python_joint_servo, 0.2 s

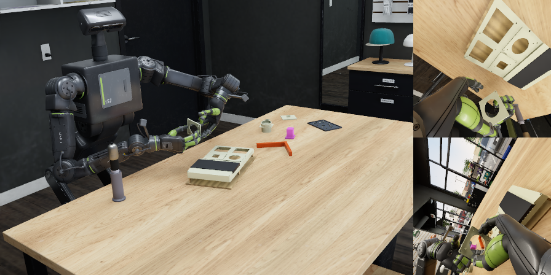R joints 11 16 -37 113 39 -22 91, 444 77 151, 7 98 18, 97 -3 -24, 50, tips 15 13 124, 23 75 125, 6 81 126, -10 43 56, -22 42 51. L joints 54 51 -46 97 110 -88 134, 445 135 160, -6 -98 -17, 22 -18 96, 90, tips 15 6 125, 24 -99 126, 6 -99 125, -10 -40 66, -22 -39 59. Torso joints 342. Base. Camera 1673 -1228 731, -63 71 -32, 76 65 -6
right.servo_j([0.198, 0.287, -0.649, 1.974, 0.681, -0.383, 1.589])
right.gripper.move(0.050)
right.move_thumb(0.015, 0.013, 0.124)
right.move_index(0.023, 0.075, 0.125)
right.move_middle(0.006, 0.081, 0.126)
right.move_ring(-0.010, 0.043, 0.056)
right.move_little(-0.022, 0.042, 0.051)
left.servo_j([0.944, 0.883, -0.811, 1.698, 1.920, -1.531, 2.345])
left.gripper.move(0.090)
left.move_thumb(0.015, 0.006, 0.125)
left.move_index(0.024, -0.099, 0.126)
left.move_middle(0.006, -0.099, 0.125)
left.move_ring(-0.010, -0.040, 0.066)
left.move_little(-0.022, -0.039, 0.059)
torso.move(0.342)
base.move(0.000, 0.000, 0.000)

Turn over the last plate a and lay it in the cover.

right.gripper.move(0.036)
right.move_thumb(0.016, 0.021, 0.124)
right.move_index(0.023, 0.074, 0.124)
right.move_middle(0.006, 0.075, 0.124)
right.move_ring(-0.010, 0.042, 0.056)
left.servo_j([0.932, 0.856, -0.822, 1.717, 1.906, -1.502, 2.375])
left.move_ring(-0.010, -0.040, 0.065)
left.move_little(-0.021, -0.039, 0.059)
